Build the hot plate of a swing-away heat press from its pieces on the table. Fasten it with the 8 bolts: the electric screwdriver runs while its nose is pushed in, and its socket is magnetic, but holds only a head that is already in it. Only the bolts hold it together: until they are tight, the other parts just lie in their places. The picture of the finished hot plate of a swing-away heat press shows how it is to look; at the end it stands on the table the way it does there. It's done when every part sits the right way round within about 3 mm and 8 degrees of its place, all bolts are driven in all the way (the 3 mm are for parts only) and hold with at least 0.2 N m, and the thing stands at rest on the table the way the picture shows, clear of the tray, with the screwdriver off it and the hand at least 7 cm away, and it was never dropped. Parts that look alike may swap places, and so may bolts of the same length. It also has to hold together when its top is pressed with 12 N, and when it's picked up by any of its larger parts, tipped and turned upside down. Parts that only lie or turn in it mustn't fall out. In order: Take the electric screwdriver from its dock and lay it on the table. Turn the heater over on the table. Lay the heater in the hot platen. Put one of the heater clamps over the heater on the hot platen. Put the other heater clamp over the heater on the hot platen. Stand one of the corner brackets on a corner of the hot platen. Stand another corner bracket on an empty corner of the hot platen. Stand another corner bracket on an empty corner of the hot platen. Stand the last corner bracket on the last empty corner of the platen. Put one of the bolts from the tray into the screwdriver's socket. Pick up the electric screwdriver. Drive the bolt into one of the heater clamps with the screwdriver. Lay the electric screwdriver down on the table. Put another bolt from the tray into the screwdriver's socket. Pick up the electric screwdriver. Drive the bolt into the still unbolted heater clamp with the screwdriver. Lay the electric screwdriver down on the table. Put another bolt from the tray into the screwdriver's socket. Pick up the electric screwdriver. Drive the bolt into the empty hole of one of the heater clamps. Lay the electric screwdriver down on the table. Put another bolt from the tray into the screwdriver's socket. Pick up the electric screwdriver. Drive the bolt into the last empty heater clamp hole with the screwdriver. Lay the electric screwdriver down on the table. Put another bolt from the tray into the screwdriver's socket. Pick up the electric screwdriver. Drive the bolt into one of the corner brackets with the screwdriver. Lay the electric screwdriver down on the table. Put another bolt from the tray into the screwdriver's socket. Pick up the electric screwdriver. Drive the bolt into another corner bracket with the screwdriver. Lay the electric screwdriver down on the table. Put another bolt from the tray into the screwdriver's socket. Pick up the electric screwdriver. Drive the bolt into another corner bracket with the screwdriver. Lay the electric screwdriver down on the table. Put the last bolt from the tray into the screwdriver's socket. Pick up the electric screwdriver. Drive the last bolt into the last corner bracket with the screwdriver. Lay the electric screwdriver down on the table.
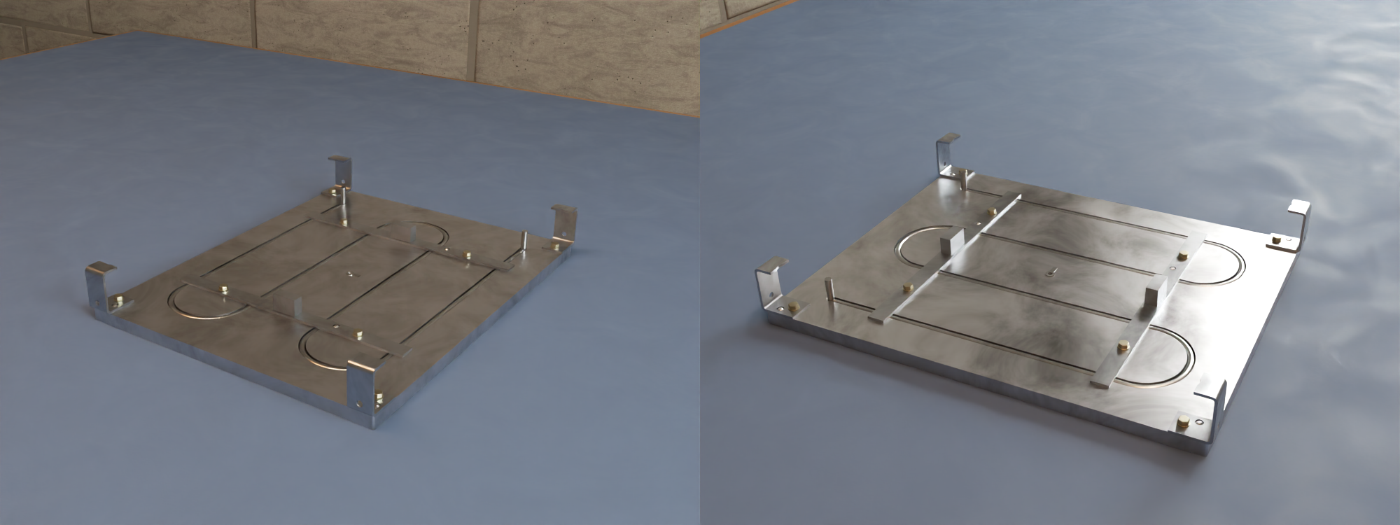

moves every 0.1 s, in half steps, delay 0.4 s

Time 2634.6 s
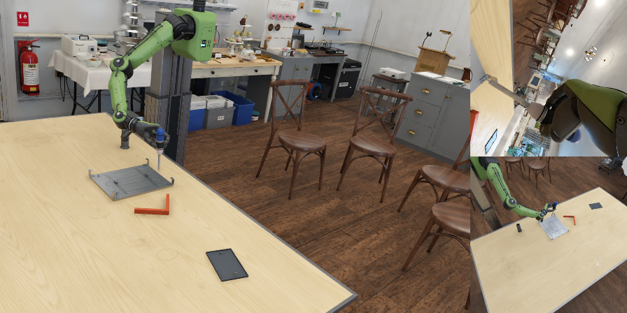C524 R447677654549519415587490548026t516529623i523569625m507569624r490543556e386625738

hold
Rt501525491
hold
hold
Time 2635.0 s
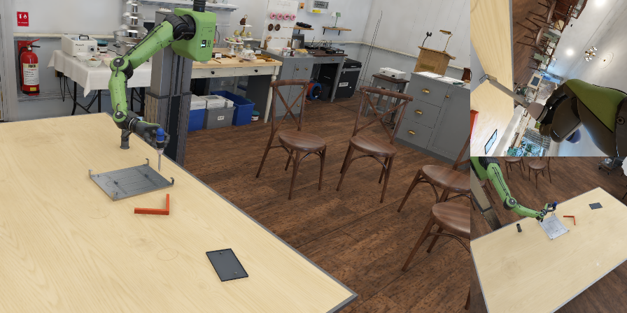C524 R448677655549519415587490548026t516529623i523569625m507569624r490543556e386625738

hold
hold
hold
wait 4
Ri498487496
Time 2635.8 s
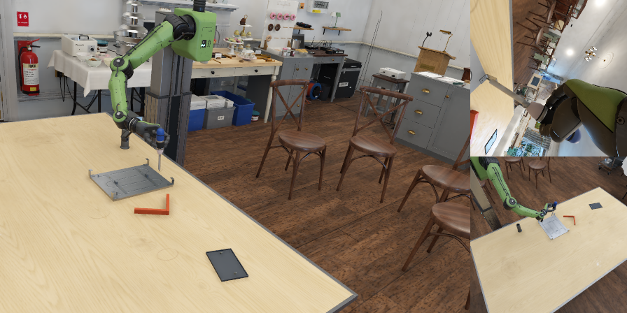C524 R448677655549519415587490548026t516529623i523569625m507569624r490543556e386625738

hold
hold
Rm499488496
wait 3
Rt500524491
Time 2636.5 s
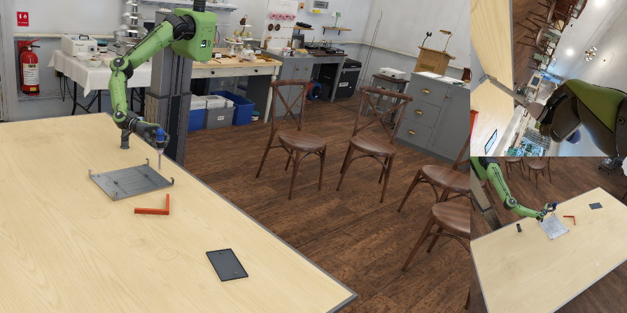C524 R448677655549519415587490548026t516529623i523569625m507569624r490543556e386625738

hold
hold
hold
hold
hold
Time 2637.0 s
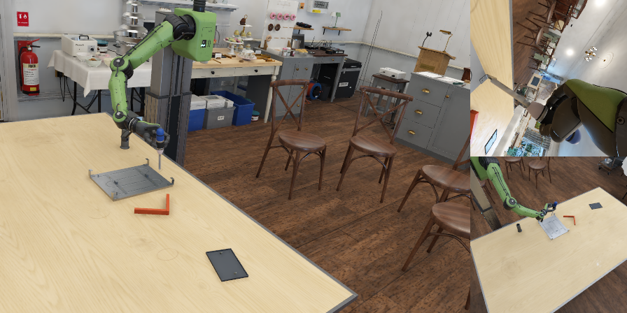C524 R448677655549519415587490548026t516529623i523569625m506569625r490543556e386625738

hold
hold
hold
hold
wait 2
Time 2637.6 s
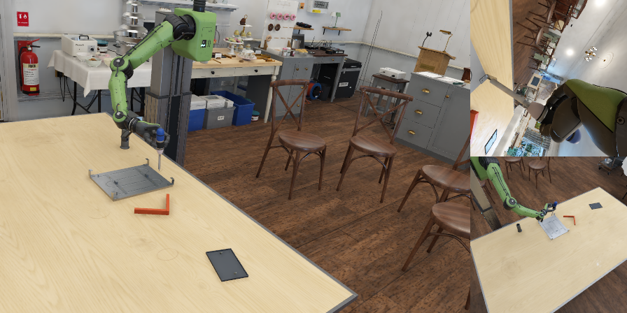C524 R448677655549519415587490548026t516529623i523569625m506569625r490543556e386625738

hold
hold
hold
hold
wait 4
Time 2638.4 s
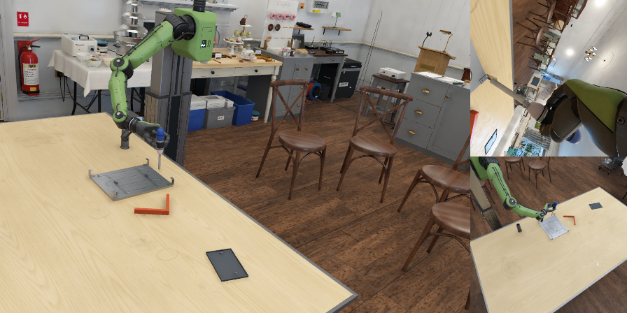C524 R448677655549519415587490548026t516529623i523569625m506569625r490543556e386625738

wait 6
R502500498500502500500
R508500491500506502500
R515504482501512504500
R525508474503520509500
R532512469503524509500
R538514470503526509500
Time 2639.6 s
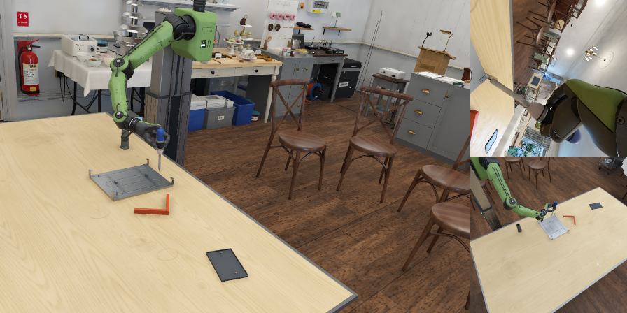C524 R448677654548520415587490547026t516529623i523569625m506569625r490543556e386625738

R539518476501526506500
R537518486499520506500
R531518495499516504500
R526514502500510502500t500524491
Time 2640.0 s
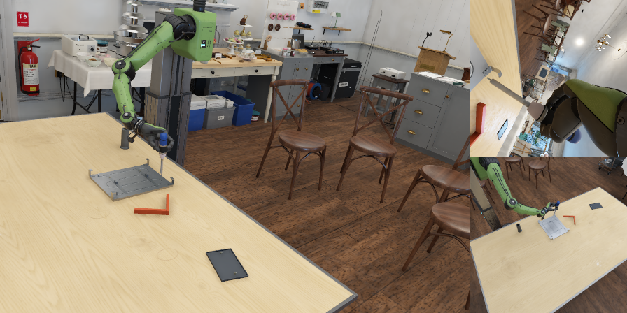C524 R452680648535523409594494534026t516529623i523569625m506569625r490543556e389627738

R520512503500506502500
R513508504500504502500
R510506504t500524492m500487495
R506502503500502500500
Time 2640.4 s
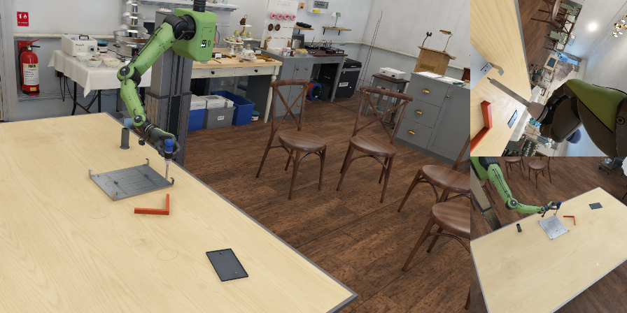C524 R459684645521524405598498521026t516529623i523569625m506569625r490543556e395634740

hold
hold
Rt501525491
hold
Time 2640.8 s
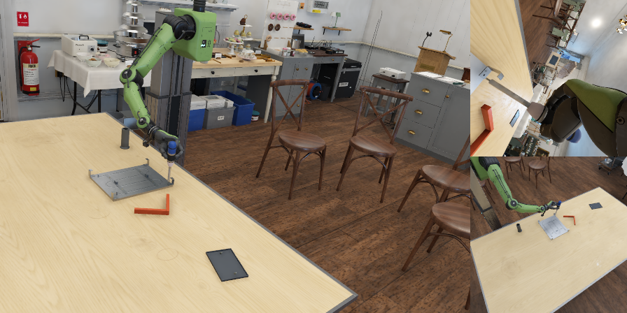C524 R461686646518524405598499518026t515529623i523569625m506569625r490543556e398637742

hold
hold
hold
Rt502525491
hold
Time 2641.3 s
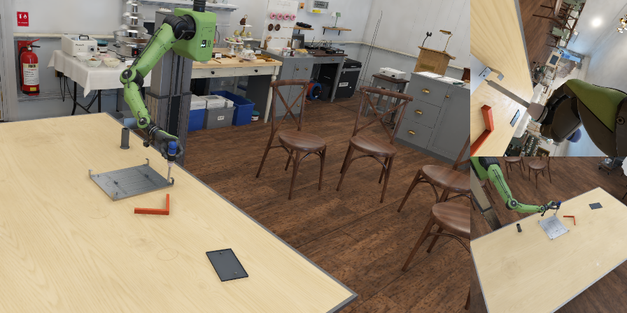C524 R462686646518524405598499518026t515528623i523569625m507569625r490543556e398637742

hold
hold
hold
Ri499487496
hold
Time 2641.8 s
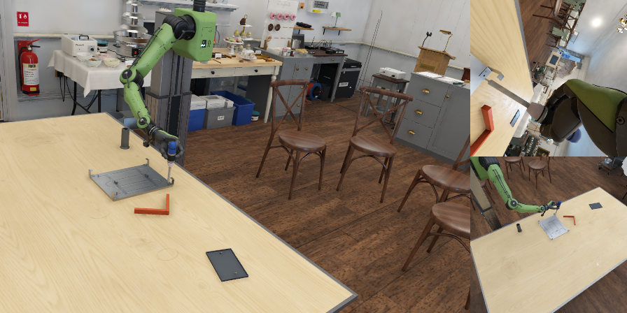C524 R462686646518524405598499518026t515528623i523569625m507569624r490543556e398637742

hold
hold
Ri499488497
hold
hold
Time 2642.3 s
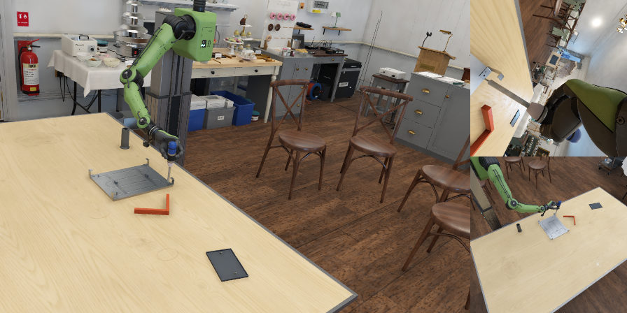C524 R462686646518524405598499518026t515528623i523568625m507569624r490543556e398637742

Rt502525491
hold
hold
hold
hold
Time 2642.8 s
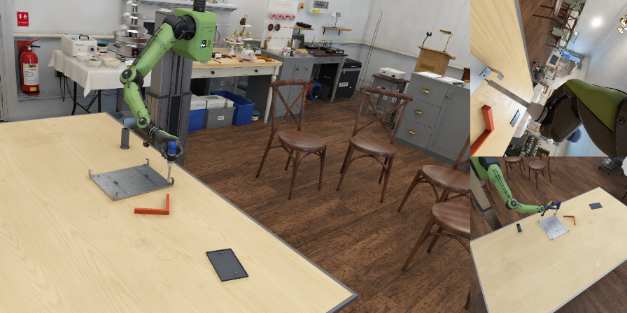C524 R462686646518524405598499518026t515528623i523569625m507569624r490543556e398637742

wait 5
Rt502525491
hold
hold
hold
hold
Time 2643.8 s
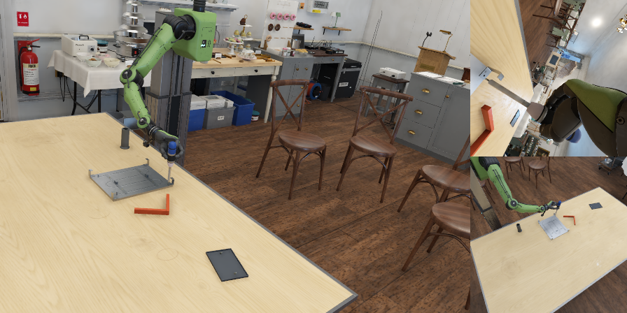C524 R462686646518524405598499518026t516528623i523569625m507569624r490543556e398637742

hold
hold
hold
hold
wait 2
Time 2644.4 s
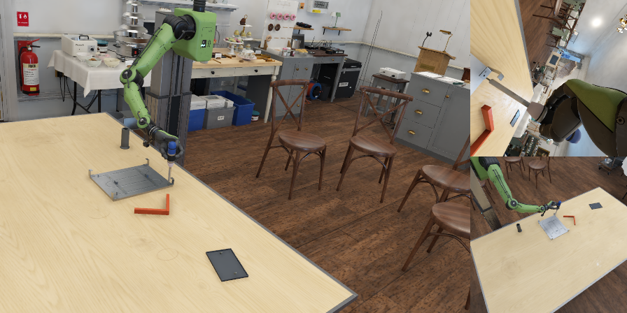C524 R462686646518524405598499518026t516528623i523569625m507569624r490543556e398637742

hold
hold
hold
hold
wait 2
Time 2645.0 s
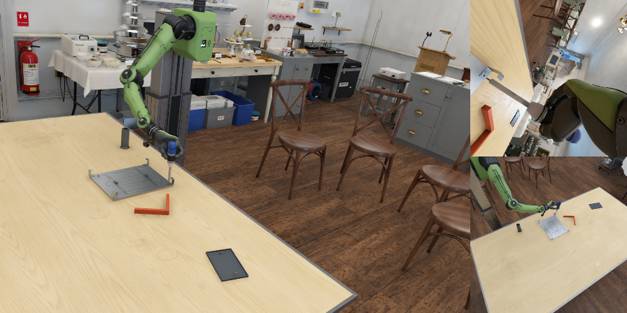C524 R462686646518524405598499518026t516528623i523569625m507569624r490543556e398637742

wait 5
R500502500500500498500
R502506500503502496500
R502506500
R502504500500502500500
R502504500
R502504500500502500500
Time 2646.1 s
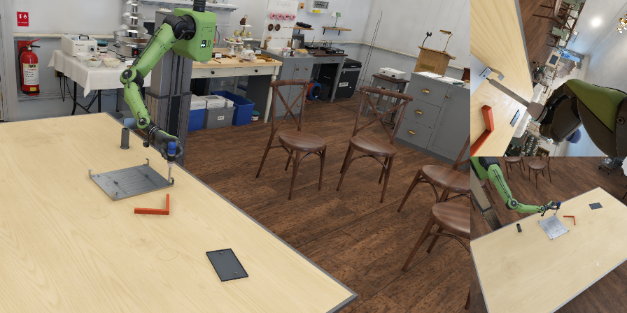C524 R461686646518525405598498518026t516528623i523569625m507569624r490543556e398637742

R500502502
hold
R500500502
hold
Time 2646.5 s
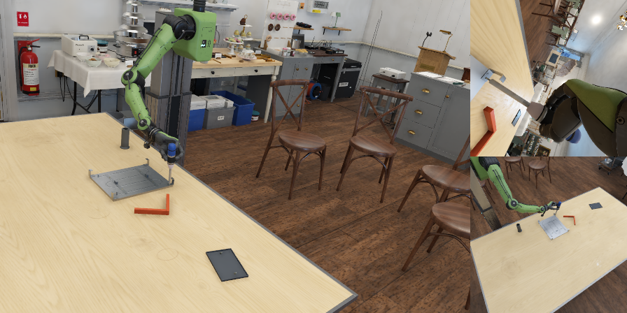C524 R462688646516525405599497516026t516528623i523569625m507569624r490543556e399638742

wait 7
R502502502
hold
hold
hold
R500498500
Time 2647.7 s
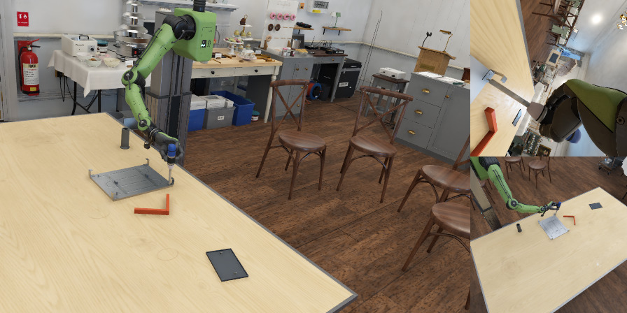C524 R462688646516525405599497516026t516528623i523569625m507569624r490543556e400639742

hold
hold
hold
hold
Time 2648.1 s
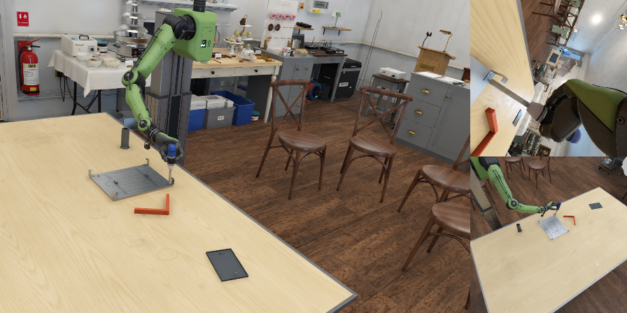C524 R462689646516525405599497516026t516528623i523569625m507569624r490543556e400639742

hold
hold
Rm499488496
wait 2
R500500502
R499500504498498500500
R497498506496496497500
R497498508496496497500
R497498508496494497500
R497498506494496497500
R497498506494496499500
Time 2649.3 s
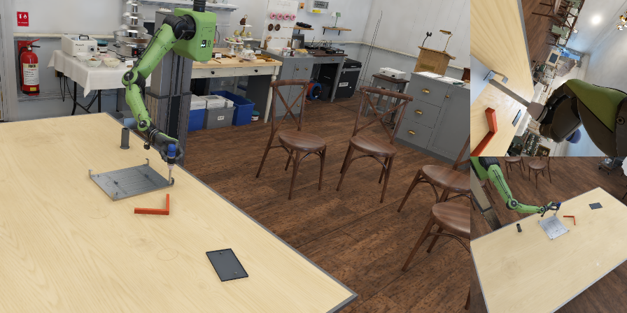C524 R462689646517524404599497517026t516528623i523569625m507569625r490543556e400639742

R499498506494496499500
R499498506494496497500
R499498506494496497500
R499498508494496499500
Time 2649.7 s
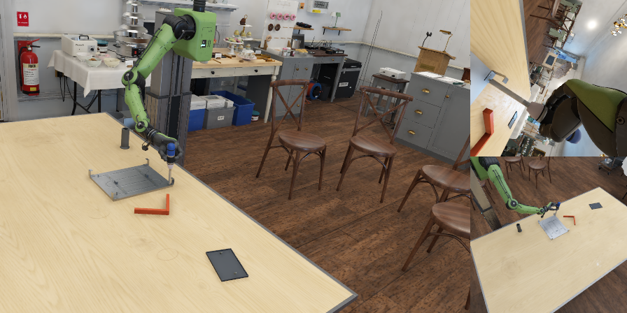C524 R461689647521521404598496520026t516528623i523569625m506569625r490543556e400639743

R497498508494496499500
R497498508494496497500
R497498506494496497500
R499498508494496499500
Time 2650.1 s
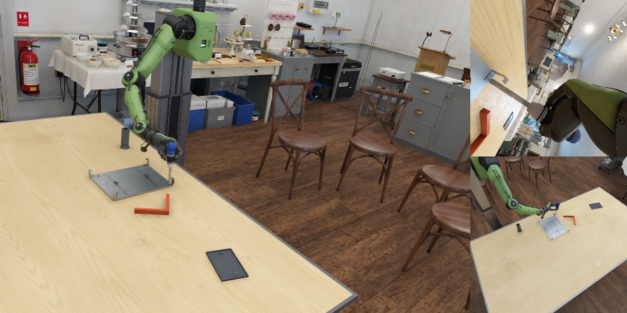C524 R461688648524517404597495524026t516528623i523569625m506569625r490543556e400639743

R499498508494496499500t501525491
R497498508494496499500
R497498506494496499500
R497498506494496499500
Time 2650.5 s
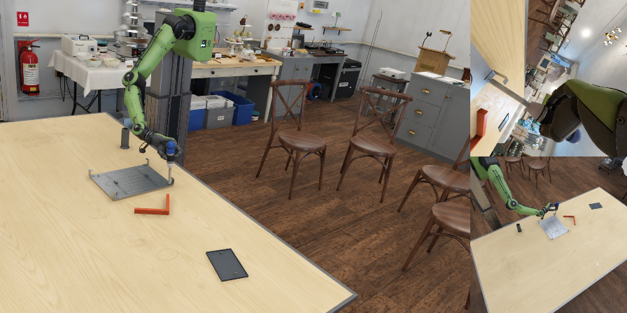C524 R460688650527513405596495527026t516528623i523569625m506569625r490543556e400640743

R499500506
hold
R500500502
R500500500
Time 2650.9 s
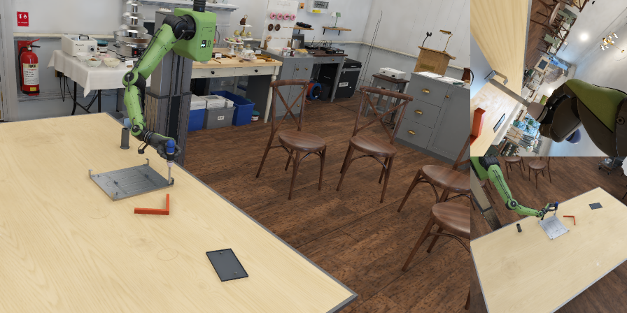C524 R460688651530508405595496530026t516528623i523569625m506569625r490543556e400640744

R500502500
R502502500
R502502500500500500500
hold
R500502500500500500500
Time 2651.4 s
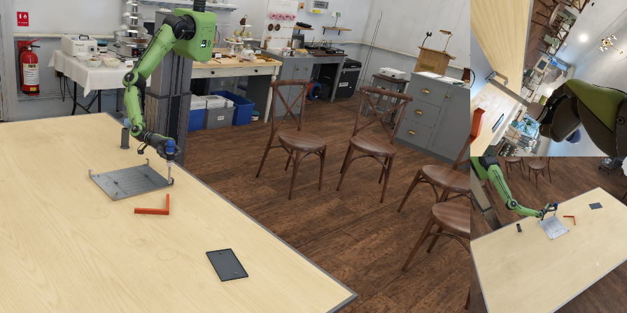C524 R460688652531507405595496530026t516528623i523569625m506569625r490543556e401640744

hold
hold
hold
hold
hold
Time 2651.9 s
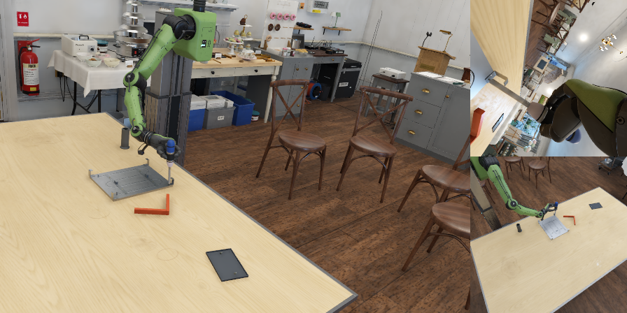C524 R460688652530507405595495530026t516528623i523569625m506569625r490543556e401641744

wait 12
R500500502
R504498503500500502500
R504498503497500504500t502525491
R500498500
R496498499
hold
hold
hold
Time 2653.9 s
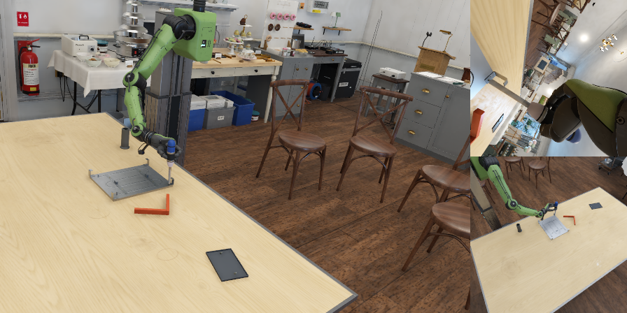C524 R460688652530507405595497530026t516529623i523569625m506569625r490543556e401641744

R502500502
R502502500
hold
R500502500
hold
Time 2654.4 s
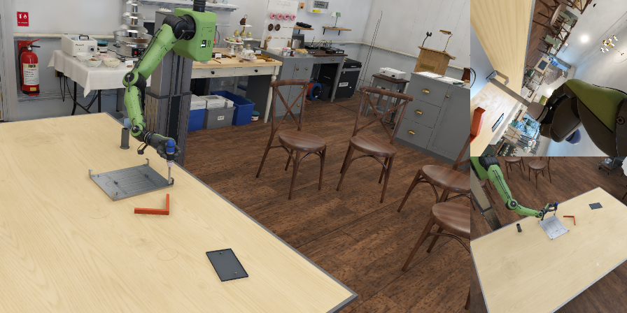C524 R460688652531507405595497530025t516529623i523569625m506569625r490543556e401640744

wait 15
R502500502500500502500
R504498503
R500498500500500502500
R496498499
hold
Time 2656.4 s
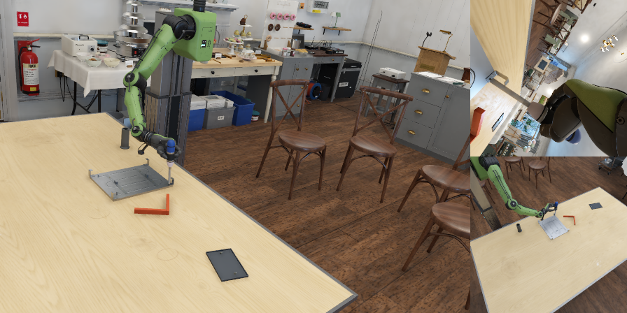C524 R460688652530506405595497530025t516529623i523569625m506569625r490543556e401641744

R498498502
hold
R500500500
R500502500
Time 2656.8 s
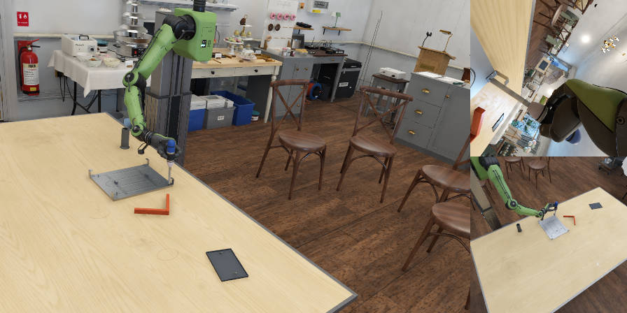C524 R460688652530507405595498530025t516529623i523569625m506569625r490543556e401640744

hold
R500504502
Rt501525491
hold
